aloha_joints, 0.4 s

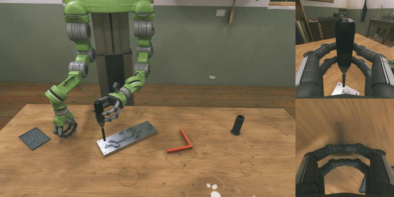R joints 14 -16 82 33 42 -125 74, 492 -310 10, -3 -3 -100, 71 -70 0, 0, tips 19 -6 130, 18 6 130, -18 6 130, -18 -6 130. L joints -19 -17 63 61 59 -41 55, 636 -114 220, 70 -70 -13, -71 -70 0, 27, tips 18 21 146, 18 -22 146, -18 -22 146, -18 21 146. Torso joints 620. Base. Camera 1292 -64 717, -81 20 -55, 23 97 1
[-0.339, -0.295, 1.108, 1.066, 1.029, -0.719, 0.954, 0.21, 0.018, 0.021, 0.146, 0.018, -0.022, 0.146, -0.018, -0.022, 0.146, -0.018, 0.021, 0.146, 0.247, -0.275, 1.427, 0.582, 0.732, -2.183, 1.292, 0.00, 0.019, -0.006, 0.130, 0.018, 0.006, 0.130, -0.018, 0.006, 0.130, -0.018, -0.006, 0.130, 0.620, 0.000, 0.000, 0.000]

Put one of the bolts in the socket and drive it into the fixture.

[-0.404, -0.319, 1.144, 1.070, 1.026, -0.727, 1.030, 0.10, 0.019, -0.009, 0.131, 0.018, 0.021, 0.121, -0.017, 0.020, 0.121, -0.017, -0.021, 0.122, 0.315, -0.354, 1.457, 0.654, 0.815, -2.122, 1.207, 0.00, 0.019, -0.004, 0.129, 0.018, 0.002, 0.127, -0.018, 0.001, 0.128, -0.018, -0.001, 0.128, 0.620, 0.000, 0.000, 0.000]
